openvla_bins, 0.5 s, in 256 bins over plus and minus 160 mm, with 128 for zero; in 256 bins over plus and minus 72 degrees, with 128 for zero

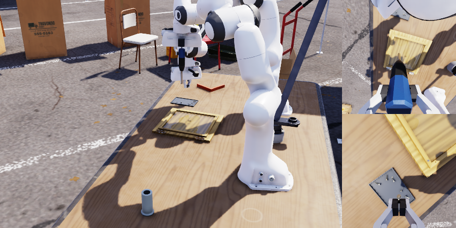R 94 -166 2189, 7 99 11, -83 12 -54, 2. L 56 -315 1913, 0 90 43, 99 4 -9, 32. Camera 901, 0 -90 -43

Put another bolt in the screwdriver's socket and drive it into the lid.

114 132 61 69 165 122 0 128 128 128 128 128 128 0
